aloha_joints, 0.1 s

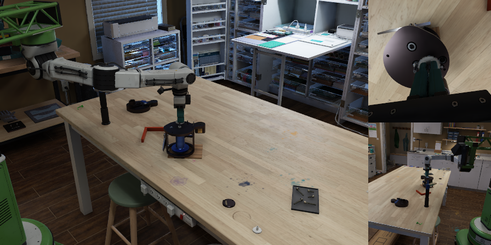R joints 103 92 -99 69 -85 82 -147, 568 -531 158, 0 0 -100, 92 38 0, 7. Torso joints 380. Base. Camera -788 -1240 896, 80 41 -44, 44 -90 -2
[1.799, 1.602, -1.736, 1.210, -1.481, 1.423, -2.559, 0.07, 0.380, 0.000, 0.000, 0.000]

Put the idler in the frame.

[1.791, 1.598, -1.743, 1.200, -1.486, 1.424, -2.561, 0.04, 0.380, 0.000, 0.000, 0.000]
